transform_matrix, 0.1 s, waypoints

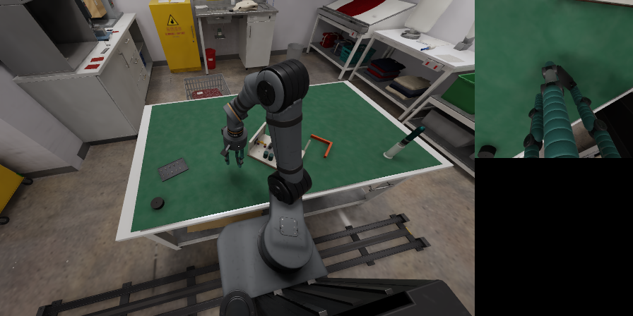R 465 63 102, 0 2 -100, 4 -100 -2, 55. Base. Camera 12 152 745, 58 -13 -80, -22 -98 0
matrix: 0.999 0.041 -0.001 0.465 0.041 -0.999 0.023 0.063 0.000 -0.023 -1.000 0.102; gripper: 0.055
base: 0.000 0.000 0.000

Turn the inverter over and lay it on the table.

matrix: 0.984 -0.138 0.115 0.486 -0.176 -0.870 0.462 0.140 0.037 -0.474 -0.880 0.074; gripper: 0.049
base: 0.000 -0.001 0.000
